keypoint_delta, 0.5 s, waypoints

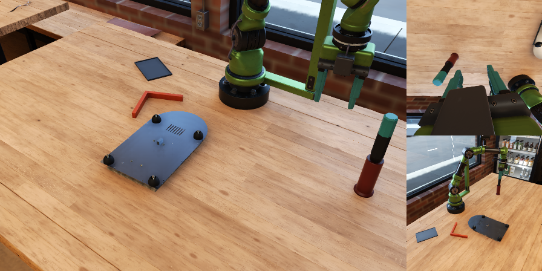R 276 450 675, 0 100 0, -92 -1 38, 58. Camera 720, 0 63 77, 100 0 0

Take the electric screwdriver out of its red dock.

R619500487504499504500500493
